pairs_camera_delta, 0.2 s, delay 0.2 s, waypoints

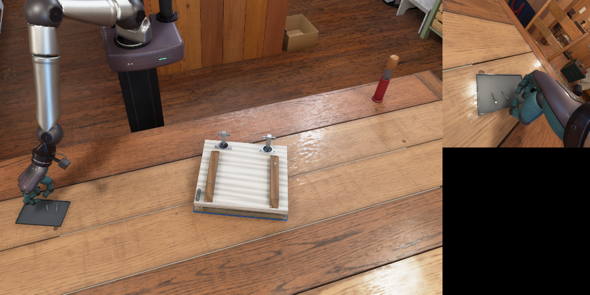R -585 169 1266, 1 68 73, -67 55 -51, 3, tips 18 34 106, 18 61 108, 6 43 74, -10 40 66, -21 39 59. Base. Camera 1087, 1 -68 -74

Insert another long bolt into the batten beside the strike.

position x=+2 y=+10 z=+6 rotation rx=-0.9 ry=+6.2 rz=+10.8 grip=+1 thumb thumb_x=+0 thumb_y=+0 thumb_z=+0 index index_x=+0 index_y=+0 index_z=+0 middle middle_x=+0 middle_y=+0 middle_z=+0 ring ring_x=+0 ring_y=+0 ring_z=+0 little little_x=+0 little_y=+0 little_z=-1 | base forward=+0 left=+0 turn_left=+0.0
